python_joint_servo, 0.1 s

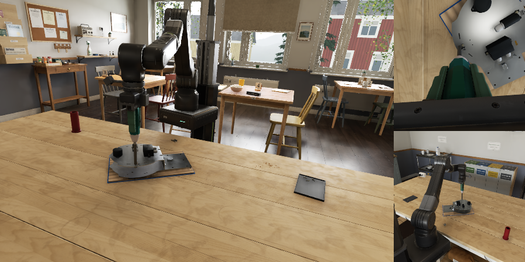R joints -26 58 46 -1 77 -88, 694 241 962, 0 -2 -100, -91 -41 1, 31. Torso joints 463. Base. Camera 1214 813 1227, -80 -50 -34, -55 84 5
arm.servo_j([-0.462, 1.004, 0.796, -0.009, 1.348, -1.532])
arm.gripper.move(0.031)
torso.move(0.463)
base.move(0.000, 0.000, 0.000)

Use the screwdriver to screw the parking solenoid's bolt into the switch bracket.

arm.servo_j([-0.463, 1.006, 0.802, -0.009, 1.336, -1.532])
arm.gripper.move(0.021)
